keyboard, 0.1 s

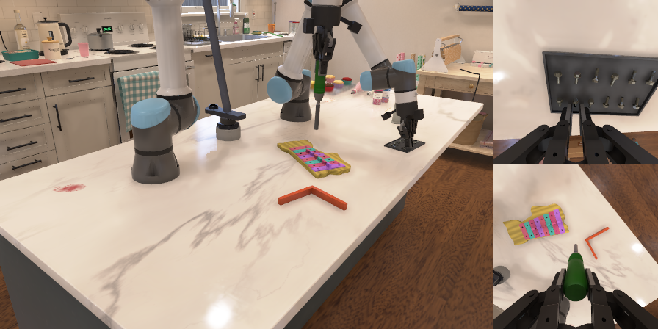R 202 161 1055, -1 100 0, 11 0 -99, 29. L 616 484 1362, 17 97 -17, 70 0 72, 10. Camera 516, 0 39 92, 100 -1 0

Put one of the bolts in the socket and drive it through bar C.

R> x29 L> f1
